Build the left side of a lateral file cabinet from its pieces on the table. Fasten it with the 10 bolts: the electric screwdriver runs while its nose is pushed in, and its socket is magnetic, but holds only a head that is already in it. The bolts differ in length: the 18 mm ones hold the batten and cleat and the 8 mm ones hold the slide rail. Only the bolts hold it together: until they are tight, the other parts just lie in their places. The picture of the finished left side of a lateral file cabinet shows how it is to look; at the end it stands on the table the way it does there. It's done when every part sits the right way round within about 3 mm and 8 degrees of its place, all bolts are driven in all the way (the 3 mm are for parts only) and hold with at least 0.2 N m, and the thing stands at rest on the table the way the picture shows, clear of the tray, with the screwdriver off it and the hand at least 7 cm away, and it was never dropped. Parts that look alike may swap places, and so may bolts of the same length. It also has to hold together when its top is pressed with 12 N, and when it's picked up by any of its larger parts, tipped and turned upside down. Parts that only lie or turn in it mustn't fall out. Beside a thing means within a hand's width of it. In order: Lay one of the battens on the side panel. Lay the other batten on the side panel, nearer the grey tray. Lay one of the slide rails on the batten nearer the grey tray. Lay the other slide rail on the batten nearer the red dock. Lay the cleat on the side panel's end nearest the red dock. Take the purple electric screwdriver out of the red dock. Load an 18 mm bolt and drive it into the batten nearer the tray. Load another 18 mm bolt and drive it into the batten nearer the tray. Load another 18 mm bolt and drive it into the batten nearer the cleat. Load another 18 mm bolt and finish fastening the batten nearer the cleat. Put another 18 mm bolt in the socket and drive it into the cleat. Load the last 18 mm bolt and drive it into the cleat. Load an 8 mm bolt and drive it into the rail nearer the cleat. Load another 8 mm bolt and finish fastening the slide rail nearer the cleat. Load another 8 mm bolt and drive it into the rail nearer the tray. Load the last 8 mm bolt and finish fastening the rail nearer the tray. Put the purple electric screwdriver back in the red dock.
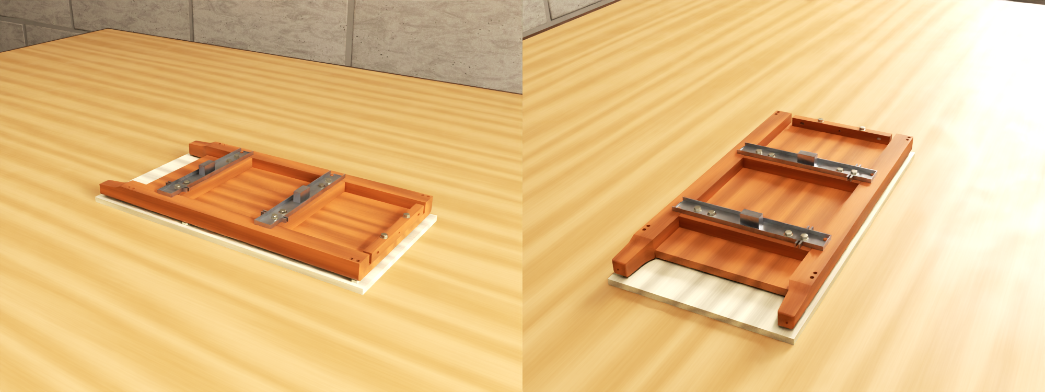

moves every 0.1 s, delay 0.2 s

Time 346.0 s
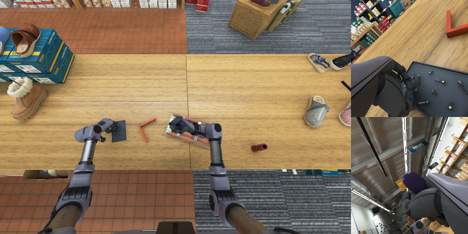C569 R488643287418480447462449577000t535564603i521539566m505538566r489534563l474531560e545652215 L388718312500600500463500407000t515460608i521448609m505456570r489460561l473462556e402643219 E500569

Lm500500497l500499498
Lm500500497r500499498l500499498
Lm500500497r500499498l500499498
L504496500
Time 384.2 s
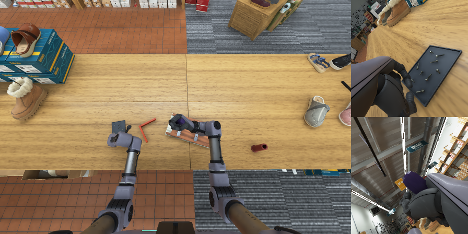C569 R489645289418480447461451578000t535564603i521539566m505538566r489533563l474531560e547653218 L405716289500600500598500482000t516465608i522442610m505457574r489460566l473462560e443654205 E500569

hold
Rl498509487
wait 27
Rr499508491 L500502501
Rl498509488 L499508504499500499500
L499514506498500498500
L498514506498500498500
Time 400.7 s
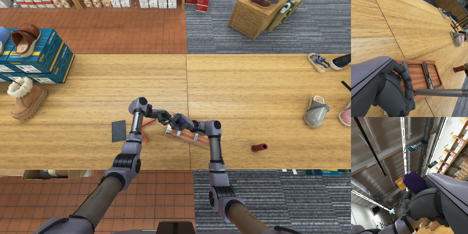C569 R488643290418480446461451578000t535564603i521539566m505538566r489533563l474531559e544651219 L487691312566535433454449427000t515459608i521449609m505457567r488459560l473461555e447640250 E500569

L498501498506484494500
L498501498506484494500
L498500498505484494500
Rr499508490 L499500499506483494500
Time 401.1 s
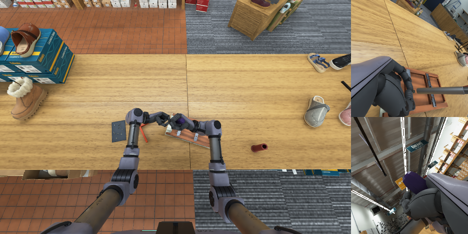C569 R489644289418480446460451578000t535564603i521539566m505538566r489533563l474531559e547653218 L488693311582534455469459414000t515459608i521449609m505457567r488459560l473461555e447648234 E500569

L499501499506483495500
L500501498506484495500
L500501498506485495500
L500502499506484494500
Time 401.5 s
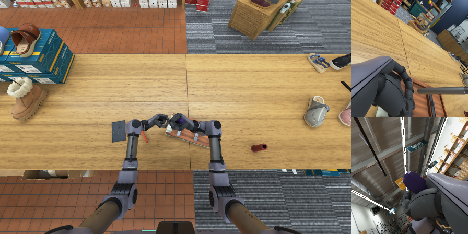C569 R489644289418480446461451578000t535564603i521539566m505538566r489533562l474531559e547653218 L488693311593531479489469406000t515459608i521449609m505457567r488459560l473461555e446652220 E500569

L500502499506484494500
Rm500509492 L500501498506484495500
L500501498506484495500
L500502498506484495500
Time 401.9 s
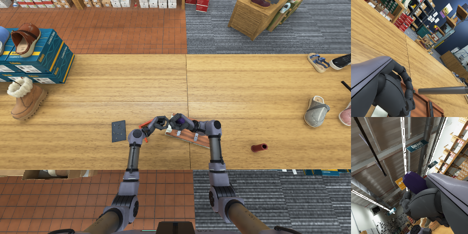C569 R488643290418480446461451578000t535564603i521539566m505538566r489533562l474531559e544651219 L486692313597524503509478403000t515459608i521449609m505457567r488459560l473461555e446653210 E500569

L500502498506484495500
L501501498506485495500
L501501499504490496500
hold
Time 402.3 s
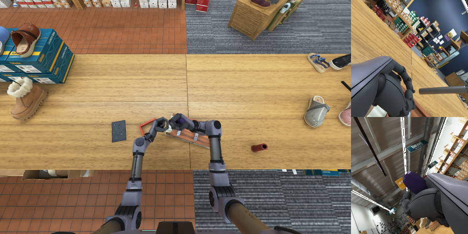C569 R489644289418480446461451578000t535564603i521539566m505538566r489533562l474531559e547653218 L488693312595516529531485406000t515459608i521449609m505457567r488459560l473461555e452653199 E500569

Rl498509488 L500500501500499500500
hold
hold
hold
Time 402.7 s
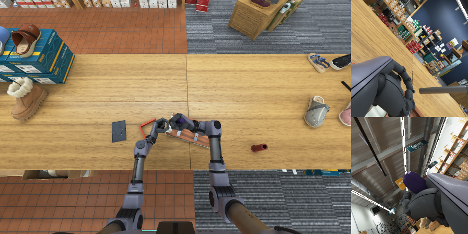C569 R489644289418480446461451578000t535564603i521539566m505538566r489533562l474531560e547653218 L488693312593513535537487408000t515459608i521449609m505457567r488459560l473461555e454653197 E500569

hold
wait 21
L501499500499500499500
Rm500509491 L502498500496500498500
L502497500495499499500
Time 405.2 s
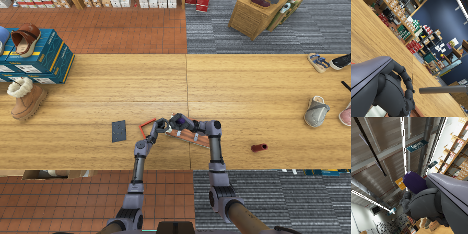C569 R489644289418480446461451578000t535564603i521539566m505538566r489533563l474531560e547653218 L488693312593513535537487408000t515459608i521449609m505457567r488459560l473461555e454653197 E500569

L502497500
L502497500
L501497500
L501497499
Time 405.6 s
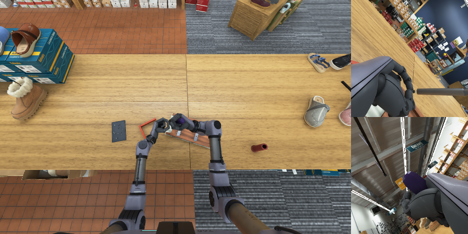C569 R489644289418480446461451578000t535564603i521539566m505538566r489533562l474531560e546653218 L489692312593514535537482409000t515459608i521449609m505457567r488459560l473461555e456653196 E500569

L501498499
L500498500
L500498500
L501499500499502500500
